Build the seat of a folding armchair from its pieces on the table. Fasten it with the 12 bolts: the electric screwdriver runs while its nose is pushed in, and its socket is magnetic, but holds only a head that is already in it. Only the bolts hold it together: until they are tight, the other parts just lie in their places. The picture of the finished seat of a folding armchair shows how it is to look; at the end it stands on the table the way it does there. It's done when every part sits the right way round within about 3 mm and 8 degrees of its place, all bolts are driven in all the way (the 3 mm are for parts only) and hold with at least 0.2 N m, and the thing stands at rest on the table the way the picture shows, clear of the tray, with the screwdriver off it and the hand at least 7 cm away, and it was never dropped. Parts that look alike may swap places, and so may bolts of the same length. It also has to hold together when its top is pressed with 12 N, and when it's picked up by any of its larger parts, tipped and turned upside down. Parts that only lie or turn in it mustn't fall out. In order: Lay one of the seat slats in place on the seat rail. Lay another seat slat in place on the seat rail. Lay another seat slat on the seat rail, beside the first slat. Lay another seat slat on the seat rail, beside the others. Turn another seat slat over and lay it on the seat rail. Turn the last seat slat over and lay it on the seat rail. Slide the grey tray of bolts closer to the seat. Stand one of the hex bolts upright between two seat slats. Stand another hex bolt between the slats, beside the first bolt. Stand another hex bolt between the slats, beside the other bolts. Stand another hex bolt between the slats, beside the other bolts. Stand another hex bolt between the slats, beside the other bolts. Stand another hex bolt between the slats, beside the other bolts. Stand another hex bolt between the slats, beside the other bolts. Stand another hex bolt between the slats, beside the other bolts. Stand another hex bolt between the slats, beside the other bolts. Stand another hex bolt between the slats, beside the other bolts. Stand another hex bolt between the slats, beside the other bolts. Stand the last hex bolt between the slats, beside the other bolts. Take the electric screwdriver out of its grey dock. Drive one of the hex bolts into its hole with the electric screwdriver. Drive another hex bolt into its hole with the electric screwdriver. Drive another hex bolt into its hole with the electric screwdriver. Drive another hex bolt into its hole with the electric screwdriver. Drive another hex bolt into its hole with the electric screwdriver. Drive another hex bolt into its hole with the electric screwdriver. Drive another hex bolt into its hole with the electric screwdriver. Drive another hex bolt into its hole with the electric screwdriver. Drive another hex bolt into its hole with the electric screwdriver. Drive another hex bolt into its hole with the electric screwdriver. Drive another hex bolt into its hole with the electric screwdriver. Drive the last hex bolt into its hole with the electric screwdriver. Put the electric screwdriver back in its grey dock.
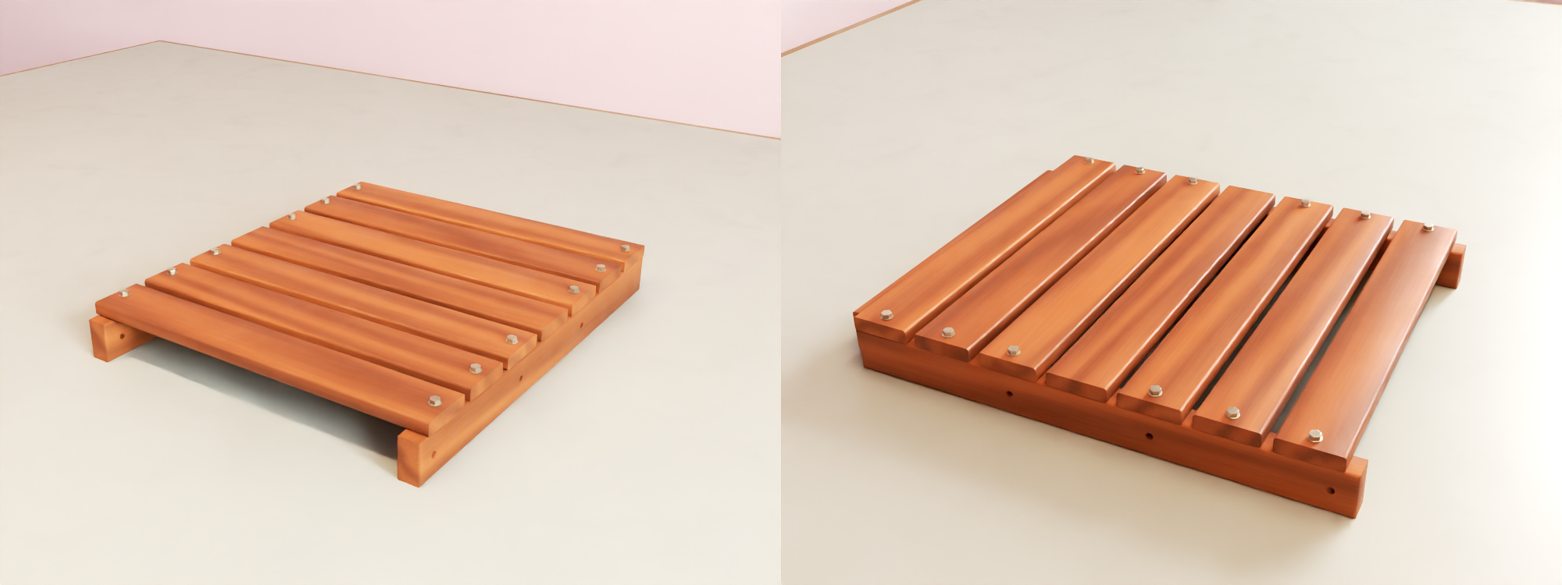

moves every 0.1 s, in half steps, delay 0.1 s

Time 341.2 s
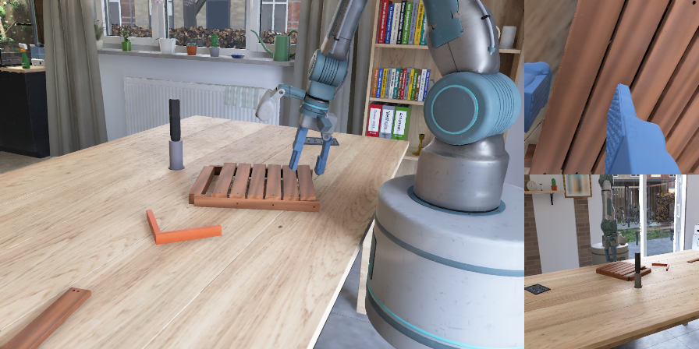C518 R520582510477597501403478490049e565436474

R449490420507456496500
R447498413508452494500
R447500407508450494500
R445498404508450494500
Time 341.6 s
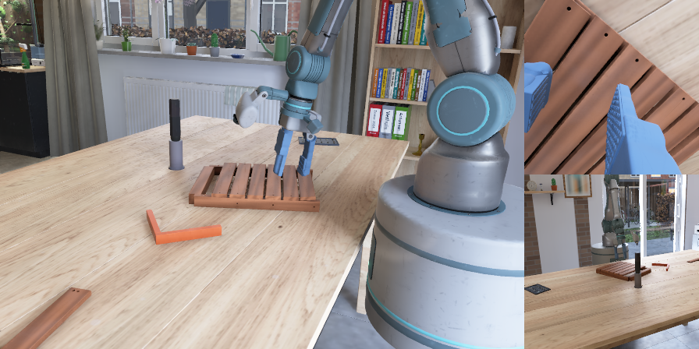C518 R509581492482598501412484456049e559435465

R445498406505450495500
R446498410504452495500
R445498412504452495500
R444498410504450495500
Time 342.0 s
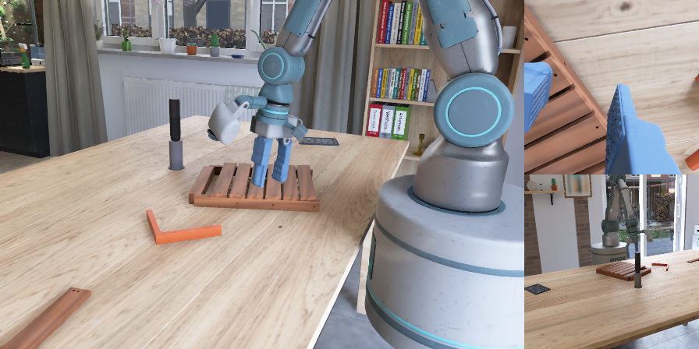C518 R496581473487599500433491426049e552437456

R442498407502450494500
R442496403502448494500
R440498403502448494500
R439502404500448494500
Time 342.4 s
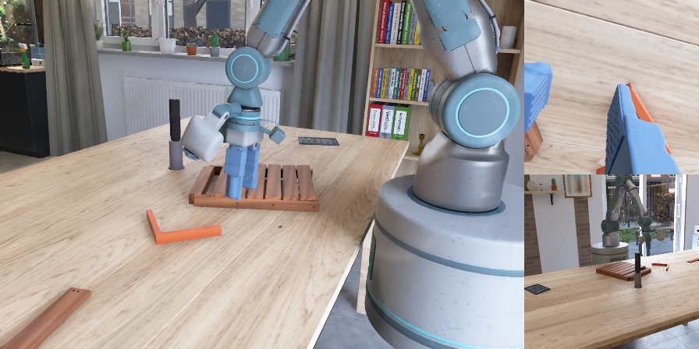C518 R483581452492600499465497406049e544440447

R442502407500450494500
R447500413497452495500
R449498413497452495500
R447498413497450495500
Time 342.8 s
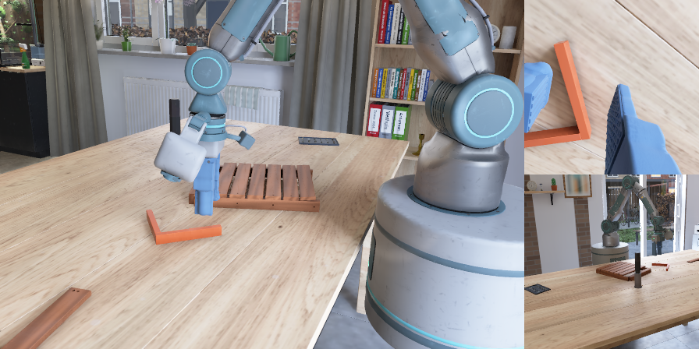C518 R471582433497600498502498400049e535445438

R443498412497448495500
R441498411497448495500
R442498409495448495500
R442500409495450495500
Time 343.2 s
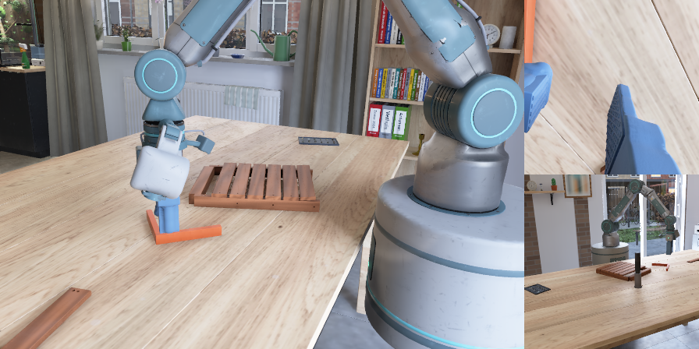C518 R458582413503600497540496409049e526453429

R443502412495450495500
R447502415495452495500
R449500415495454496500
R445496412493452496500
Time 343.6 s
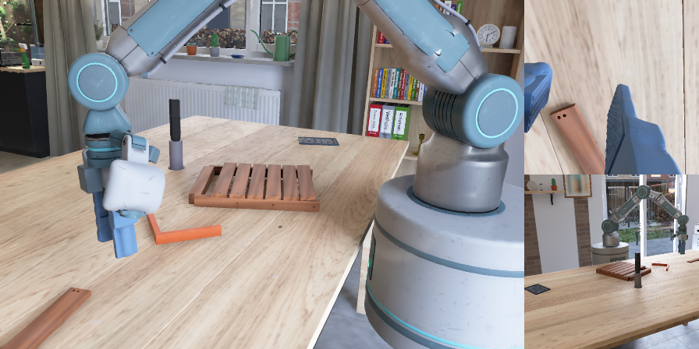C518 R446582394508600497570492429049e517466419

R444496410493450496500
R446500410493450496500
R452504416493454496500
R458510428492460498500
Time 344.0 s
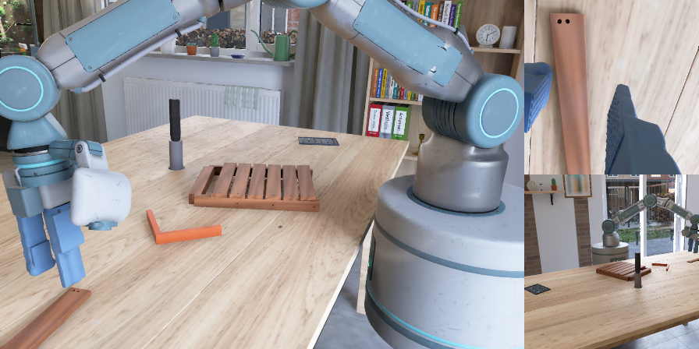C518 R434583374514599496591486461049e508484409

R468520443494470498500
R479528463496480499500
R489532480496488499500
R496530493498496501500
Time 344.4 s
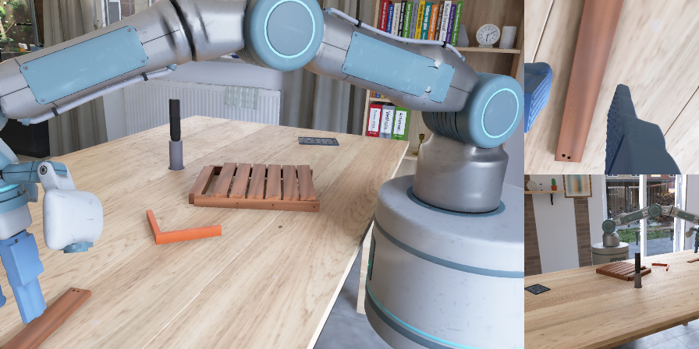C518 R428589365517599496596483478049e503501404

R501526498
R504516499
R504508501
R502502501
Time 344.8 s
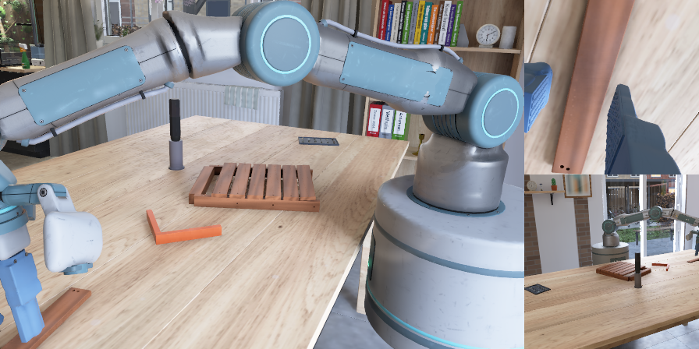C518 R428593364516599495596484478049e502503403

hold
hold
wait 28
R505498504500498500492
R505500505
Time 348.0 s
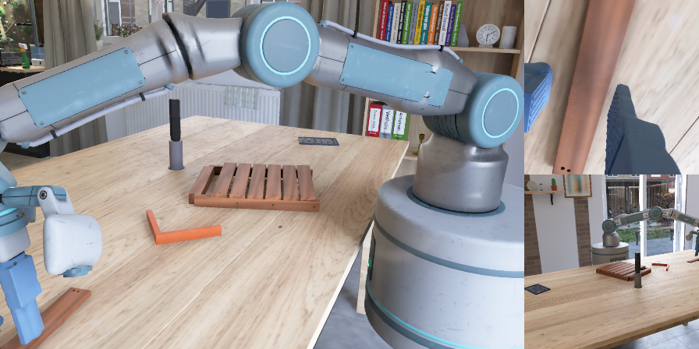C518 R428594364516599495596484478049e502504403

R505502505
R507504506
R507504506
R505504505
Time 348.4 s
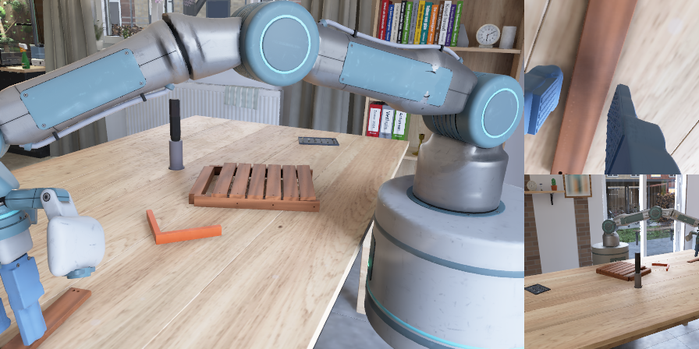C518 R429595365516599495596484479041e502503404

R505506505
R505506505
R503504505
R503504505
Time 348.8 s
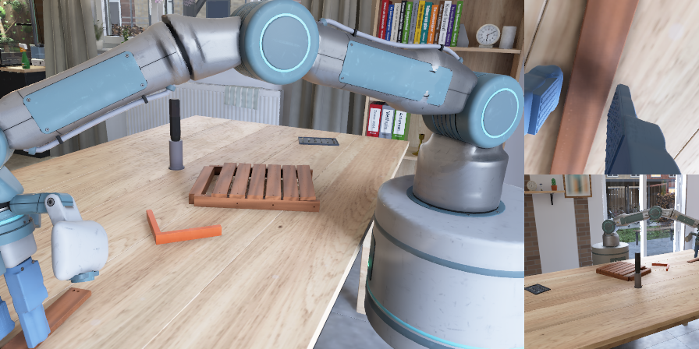C518 R429597366516599495596484479041e502503404

R503506503
R504506501
R502506499
R502506501
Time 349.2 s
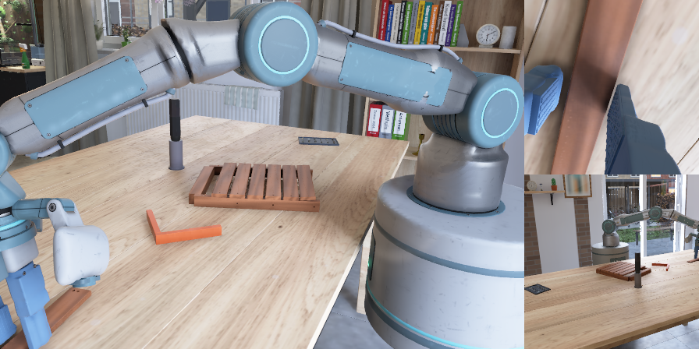C518 R429599366516599495596483479041e502504404

R502504501
R504496501
hold
hold
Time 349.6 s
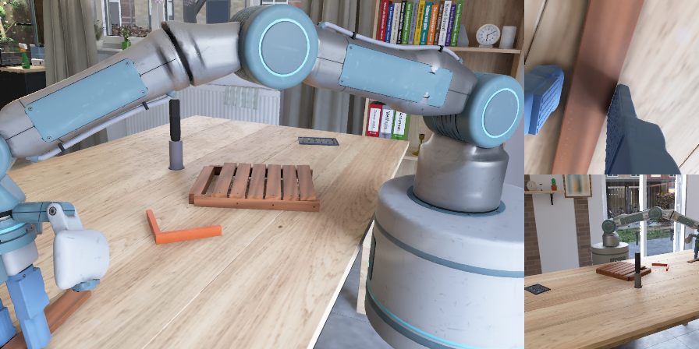C518 R429599366516599496596484479041e502504404

hold
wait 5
R504496501500500500495
R504500501
R504502501
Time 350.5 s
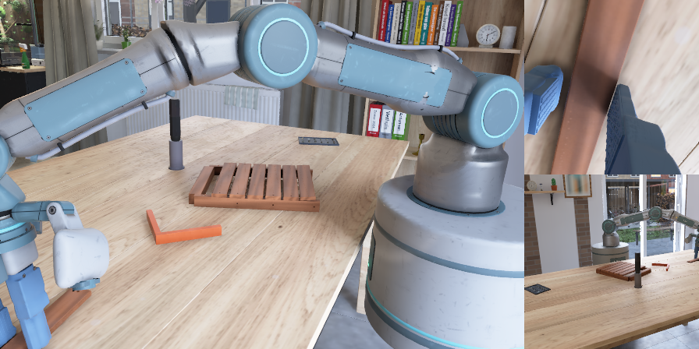C518 R429599366516599495596484479036e502504404

R502502501
hold
R504502501
R504502501500500500464
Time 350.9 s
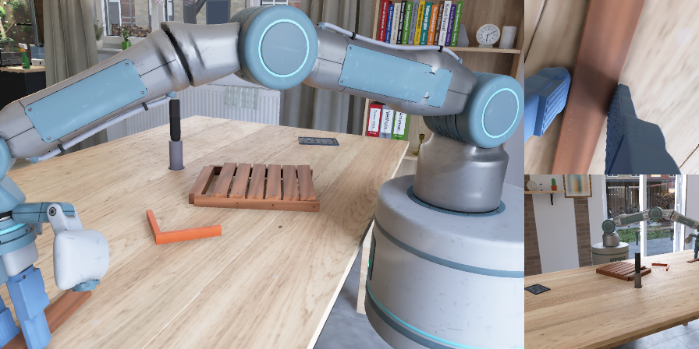C518 R429599366516599496596484479036e502504404

hold
hold
R504502501498500499500
hold
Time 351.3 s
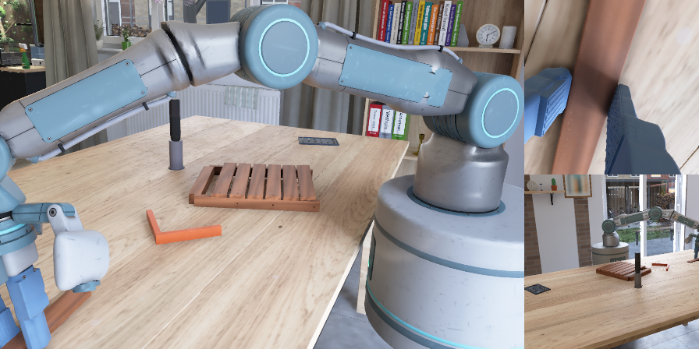C518 R429599366515599496596484479034e502504404

hold
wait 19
R506498500
R506490502
R505478504500502500500
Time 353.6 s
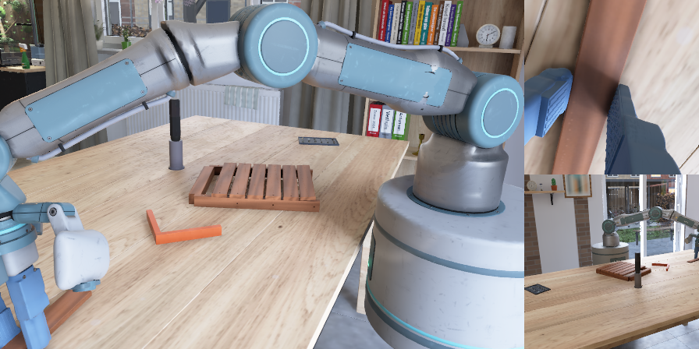C518 R429599366516599495596484479034e502504404

R504462507500504500500
R509456519500510500500
R514456533501518502500
R517460550501528502500
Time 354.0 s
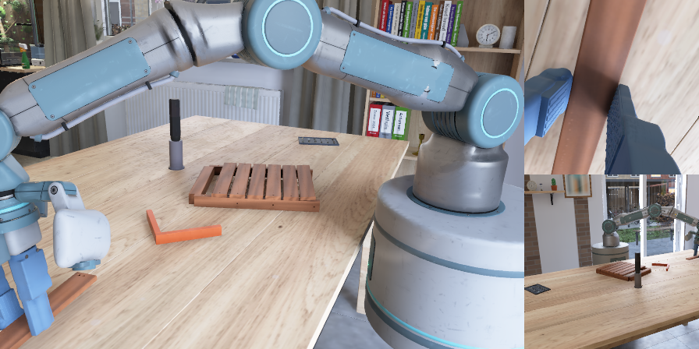C518 R430591370514599494594485471034e504494407

R523468568501538502500
R529478585501548502500
R535484599503554505500
R536486601501556502500
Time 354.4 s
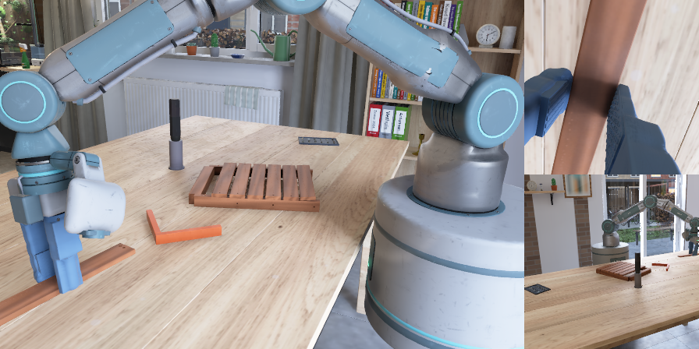C518 R436587388509599491579487440034e509476417

R534488596499556502500
R530490595499556502500
R533490598499558502500
R535486599500558500500
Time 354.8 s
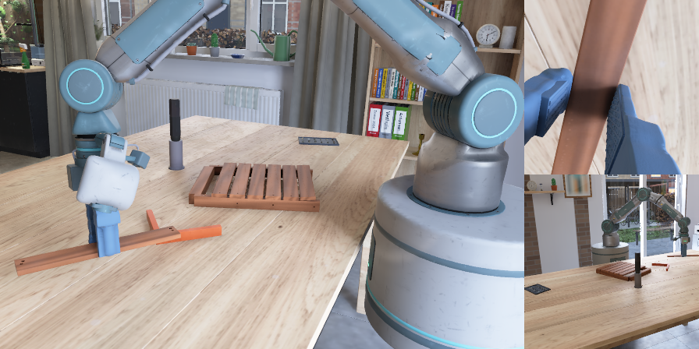C518 R442585409503599487546487412034e515464430

R532484596498556499500
R530486593498554499500
R528488593496554499500
R530488595496554499500
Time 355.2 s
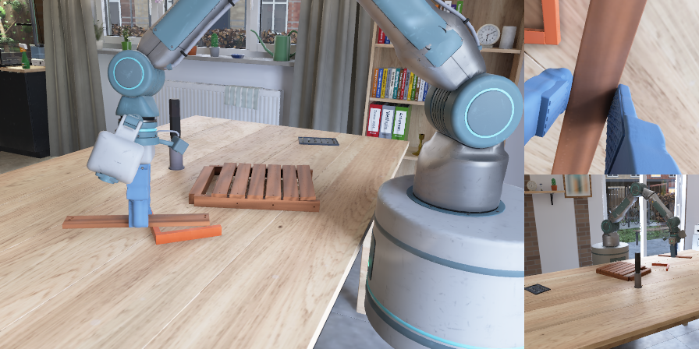C518 R449583430498599484506484401034e521456441

R529486597494554498500
R528490587496550499500
R525504569496540499500
R520516549498528499500
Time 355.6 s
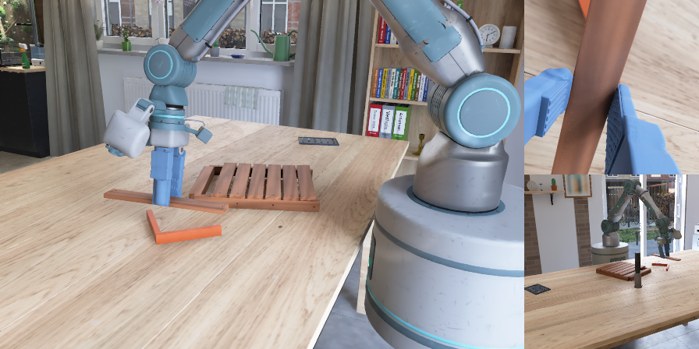C518 R454582448493598482469480407034e526452451

R511526534498518499500
R507532519500512500500
R504532507
R502526501
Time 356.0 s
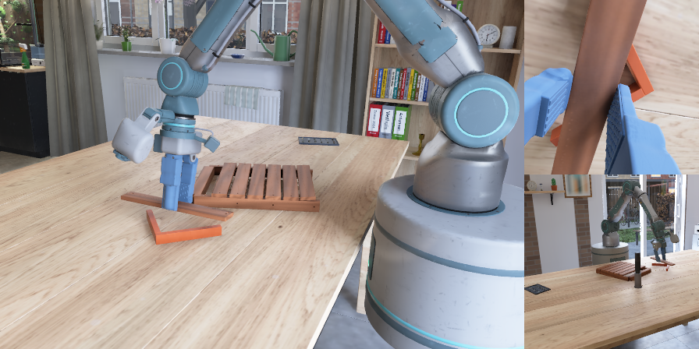C518 R456589453491598482460480411034e524455454

R502516499500500500500
R502508499
hold
hold
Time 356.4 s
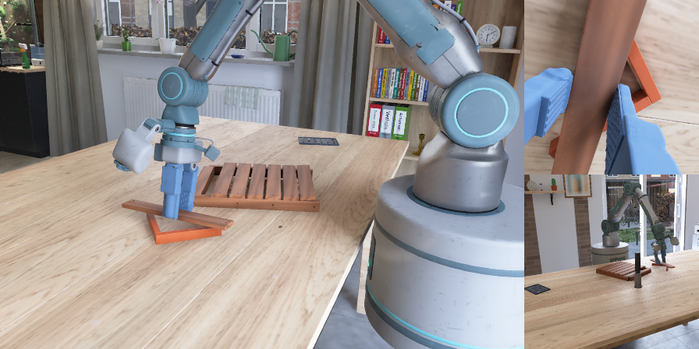C518 R456592453491598482460480411034e522456454

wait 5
R502500501
R502504501
R502506501
R502508501
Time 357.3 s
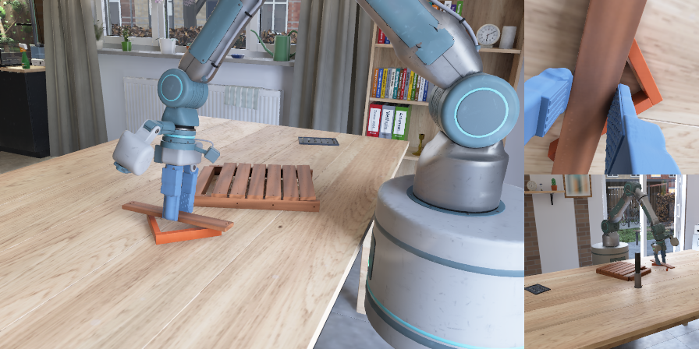C518 R456593453491598482460480411034e522457454

R504508501
R504506501500500500515
R502504501500500500512
R502498501
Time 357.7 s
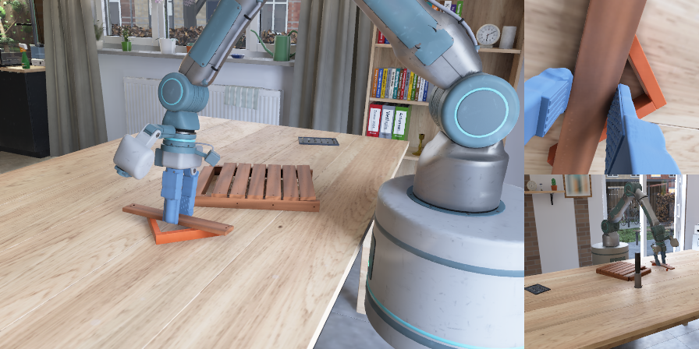C518 R456595453491598482460480411051e521458454

hold
hold
hold
hold
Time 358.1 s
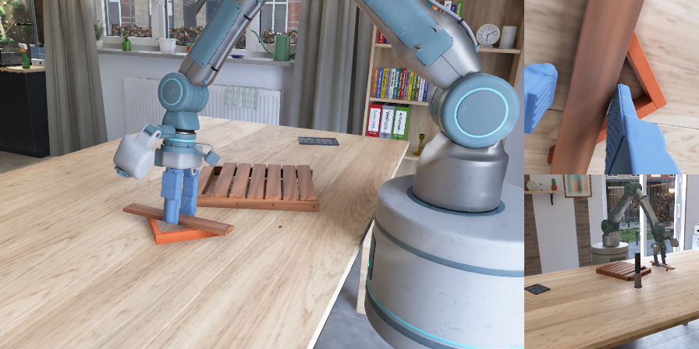C518 R456594453491598482460480411046e521458454

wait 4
R502496501
R502490499
R501484498498500501500
R502478501491500504500
R505476504483500508500
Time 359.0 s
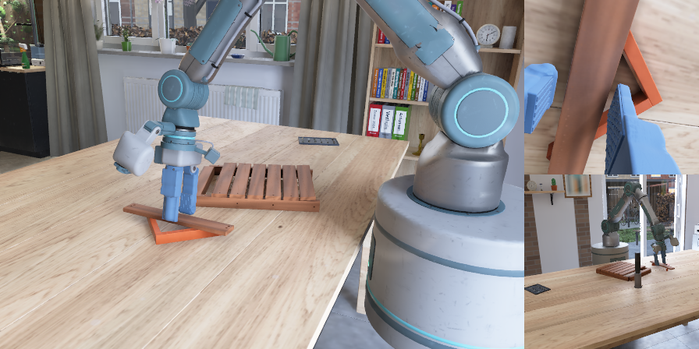C518 R455592453490597479460477411046e523456455

R509482511470500512500
R510490517458500517482
R508498523450500522500
R509502521446500524500
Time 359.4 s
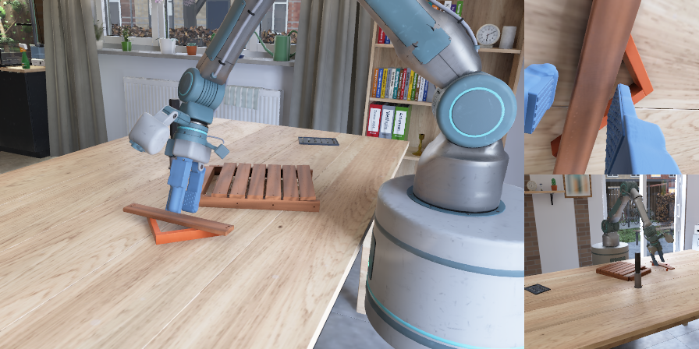C518 R457590456479586454465449421028e524458467

R508504517448500523500
R506508510455500521500
R501506498470500512500
R497504487486500506500
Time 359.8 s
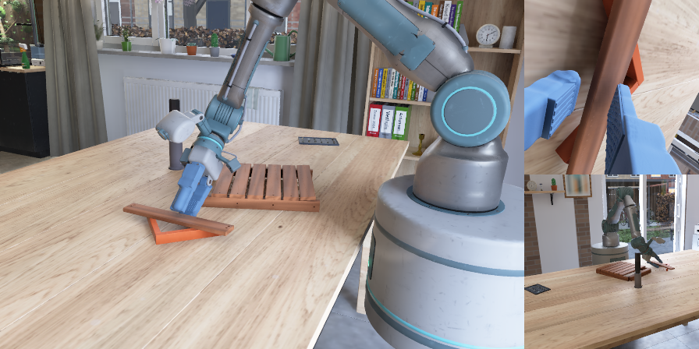C518 R458591459468563430474423442028e521468481

R495502480
R494500478
R495498482
R497498487
